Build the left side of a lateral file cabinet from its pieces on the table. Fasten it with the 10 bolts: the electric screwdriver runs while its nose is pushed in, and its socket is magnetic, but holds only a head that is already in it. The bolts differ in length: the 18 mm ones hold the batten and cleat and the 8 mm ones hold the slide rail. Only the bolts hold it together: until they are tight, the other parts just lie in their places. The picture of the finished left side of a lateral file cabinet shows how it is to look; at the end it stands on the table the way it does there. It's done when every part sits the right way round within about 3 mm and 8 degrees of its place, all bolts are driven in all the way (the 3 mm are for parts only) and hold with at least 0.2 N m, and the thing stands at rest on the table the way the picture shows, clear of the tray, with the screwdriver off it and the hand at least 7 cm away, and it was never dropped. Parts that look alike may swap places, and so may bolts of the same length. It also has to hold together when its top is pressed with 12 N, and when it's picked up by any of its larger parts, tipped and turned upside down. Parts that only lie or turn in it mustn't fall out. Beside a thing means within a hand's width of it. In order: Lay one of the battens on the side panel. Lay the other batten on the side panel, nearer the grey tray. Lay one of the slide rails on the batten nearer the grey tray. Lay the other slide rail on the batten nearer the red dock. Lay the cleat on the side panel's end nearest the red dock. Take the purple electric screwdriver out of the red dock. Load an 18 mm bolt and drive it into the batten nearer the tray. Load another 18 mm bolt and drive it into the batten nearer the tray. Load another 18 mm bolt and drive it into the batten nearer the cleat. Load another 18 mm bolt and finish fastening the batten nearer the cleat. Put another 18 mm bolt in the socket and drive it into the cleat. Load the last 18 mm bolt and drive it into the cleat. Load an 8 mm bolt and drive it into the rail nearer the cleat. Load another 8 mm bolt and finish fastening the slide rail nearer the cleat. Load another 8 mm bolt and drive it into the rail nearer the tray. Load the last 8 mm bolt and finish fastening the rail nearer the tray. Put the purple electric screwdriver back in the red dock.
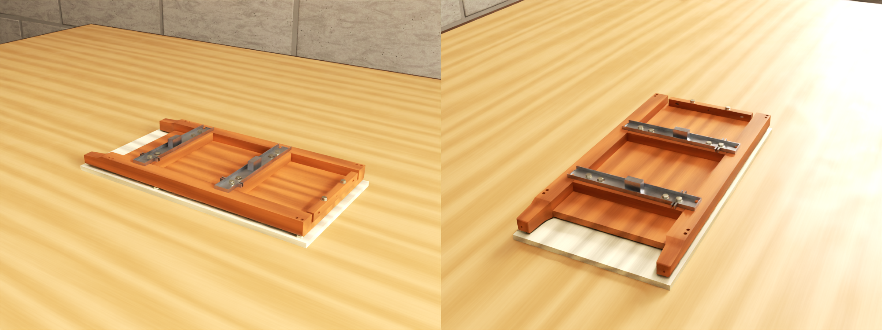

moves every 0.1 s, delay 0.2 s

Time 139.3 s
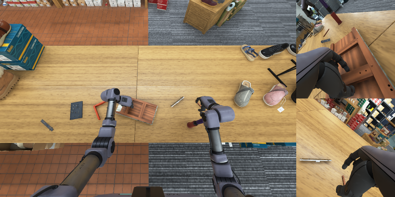C569 R587678306499600500499500600026t515518624i523575626m505544574r489540566l473538559e586647202 L460713315502600507401501511021t515479625i523429625m505457574r489460566l473462559e445644242 E500569

Lt500495500i500505500
Lt500495500i500505500
Lt500498499i500501499
Lt501494498i500505498m500500499r500500499
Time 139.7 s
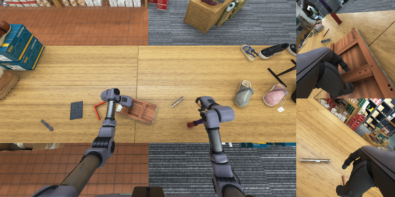C569 R587678306499600500499500600026t515518624i523575626m505544574r489540566l473538559e586647202 L460713315502600507401501511014t515474625i522433626m505457574r489460566l473462559e445644242 E500569

Lt501490497i499509497m500500497r500500497l500500497
Lt501489497i499511497
Lm500500497r500500497
Lm500500497r500500497l500500498
Lm500500497l500500498
